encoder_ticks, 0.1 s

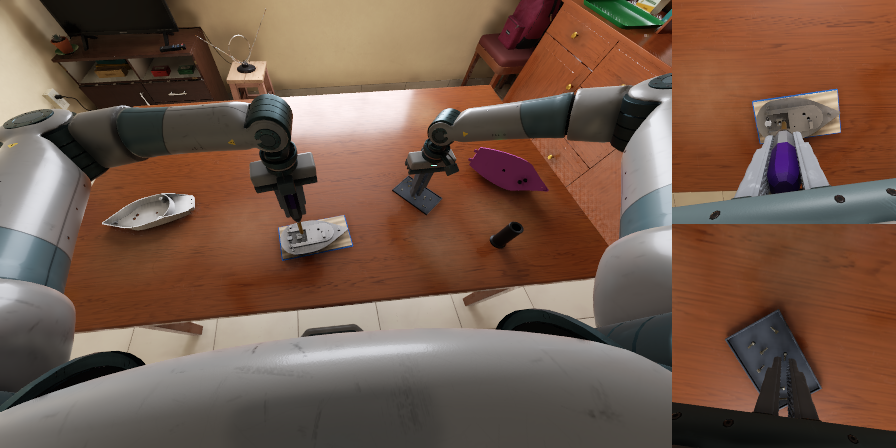R joints 87 46 -119 93 -94 59 -133, 606 -329 29, 0 1 -100, -3 100 1, 10. L joints 78 27 -87 121 -101 93 -79, 475 65 168, 0 -1 -100, 13 -99 1, 29. Torso joints 739. Base. Camera 123 -8 688, 50 -5 -86, -9 -100 0
3040,2569,697,3108,978,2721,535,10,2939,2359,1055,3430,902,3102,1148,29,739,0,0,2048

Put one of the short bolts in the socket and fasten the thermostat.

3040,2569,697,3108,978,2721,535,10,2933,2358,1051,3427,893,3099,1147,19,739,0,0,2048
